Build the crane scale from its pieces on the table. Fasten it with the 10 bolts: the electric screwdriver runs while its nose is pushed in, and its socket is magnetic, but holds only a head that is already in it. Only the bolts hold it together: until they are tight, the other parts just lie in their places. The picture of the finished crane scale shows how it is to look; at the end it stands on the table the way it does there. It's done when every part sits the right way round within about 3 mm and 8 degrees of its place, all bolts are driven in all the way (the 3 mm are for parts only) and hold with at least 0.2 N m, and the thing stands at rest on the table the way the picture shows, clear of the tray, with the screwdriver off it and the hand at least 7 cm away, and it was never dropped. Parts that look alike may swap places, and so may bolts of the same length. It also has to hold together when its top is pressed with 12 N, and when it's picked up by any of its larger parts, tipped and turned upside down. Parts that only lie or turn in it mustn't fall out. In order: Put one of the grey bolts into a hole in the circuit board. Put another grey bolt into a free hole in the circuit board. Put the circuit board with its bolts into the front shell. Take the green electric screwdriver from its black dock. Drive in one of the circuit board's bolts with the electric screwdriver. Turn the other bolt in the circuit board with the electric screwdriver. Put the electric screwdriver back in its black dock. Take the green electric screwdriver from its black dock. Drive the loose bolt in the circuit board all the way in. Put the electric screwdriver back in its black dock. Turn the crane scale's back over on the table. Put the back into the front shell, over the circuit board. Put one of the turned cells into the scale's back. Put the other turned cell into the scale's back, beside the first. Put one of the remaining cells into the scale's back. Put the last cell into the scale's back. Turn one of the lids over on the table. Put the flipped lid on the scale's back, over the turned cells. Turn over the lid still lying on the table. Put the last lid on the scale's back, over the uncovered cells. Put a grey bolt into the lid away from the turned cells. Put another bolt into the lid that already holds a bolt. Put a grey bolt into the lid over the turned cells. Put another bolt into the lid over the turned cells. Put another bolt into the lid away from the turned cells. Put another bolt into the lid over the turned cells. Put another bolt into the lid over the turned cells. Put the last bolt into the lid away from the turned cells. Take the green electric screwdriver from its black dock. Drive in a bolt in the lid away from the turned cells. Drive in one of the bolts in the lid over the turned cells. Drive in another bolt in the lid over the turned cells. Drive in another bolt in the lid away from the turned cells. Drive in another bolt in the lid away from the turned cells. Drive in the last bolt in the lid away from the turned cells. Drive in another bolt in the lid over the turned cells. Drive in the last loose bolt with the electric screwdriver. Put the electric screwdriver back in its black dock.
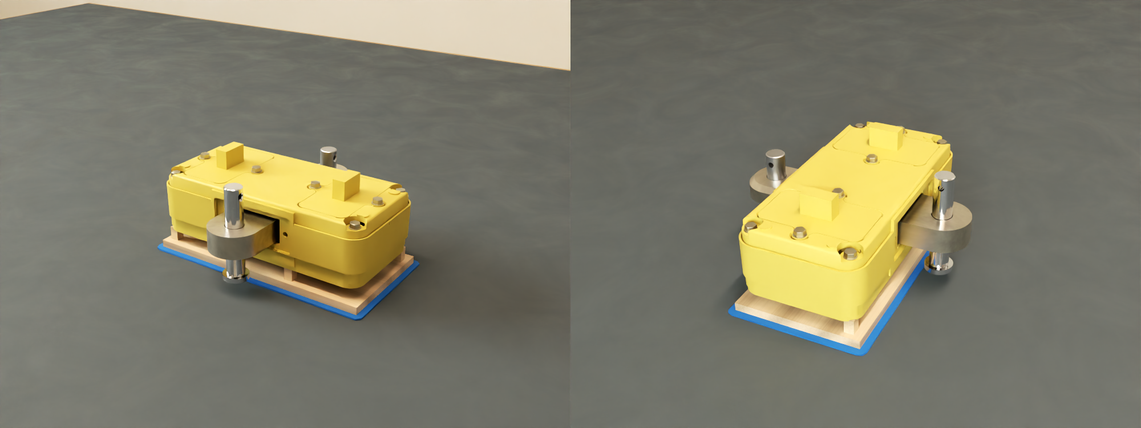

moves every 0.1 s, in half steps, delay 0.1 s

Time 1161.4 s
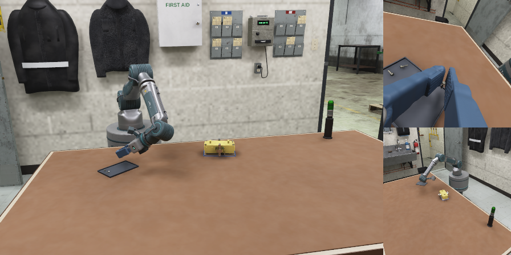C516 R415626581422553533535494594006e435543636

R580488588504568452500
R580490586506574456500
R582488582508576460500
R584486572512580465500
R589482563514582469500
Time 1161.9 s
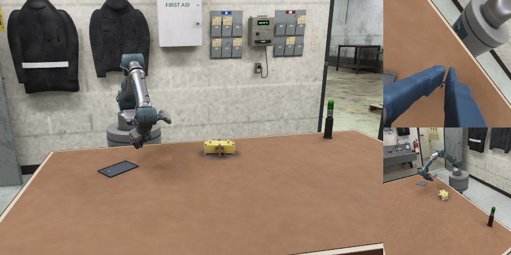C516 R433624602472571564572472563006e425531640

R592482551515584473500
R594482541519584477500
R595482527521584481500
R597482515525584483500
R598480505527584485500
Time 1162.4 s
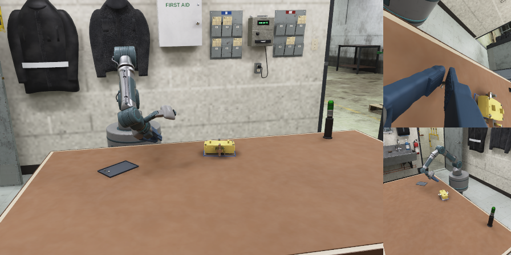C516 R460620616544559568585448490006e415523645

R598478495531582488500
R599478487533580490500
R601480481534580492500
R601482477536580492500
R600482473540578492500
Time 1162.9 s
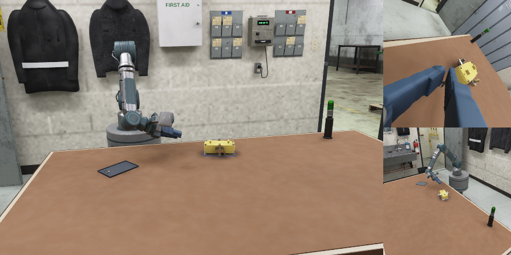C516 R486616614587538532547454425006e416517651

R596482467543578490500
R592482463542576492500
R586484466540572492500
R573486474536562494500
R551494487526546495500
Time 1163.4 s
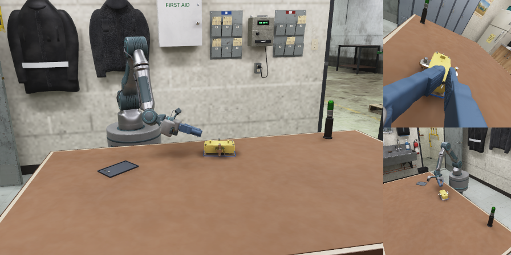C516 R511612605594529481484488402006e428512662

R528496495516528497500
R512498499508512498500
hold
R500498502500500500500
hold
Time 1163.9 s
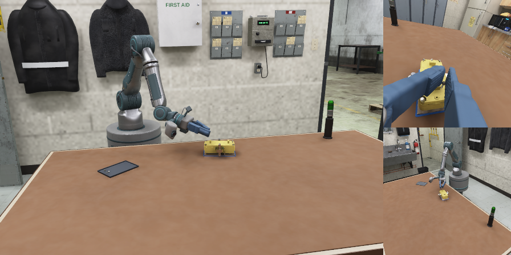C516 R518611602588530464461502408006e434510667

hold
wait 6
R498500502
R498504504
R498508504
R500510504
